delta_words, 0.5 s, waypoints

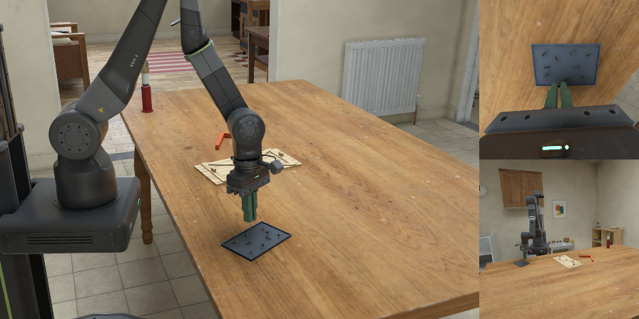R 28 612 1088, 5 100 -7, -62 -3 -79, 6. Base. Camera 1420, 0 39 92, 100 0 0

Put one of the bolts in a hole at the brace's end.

R left 24 up 3 away 76 tipnear 13 ccw 30 tipright 1 close 6 B500499500
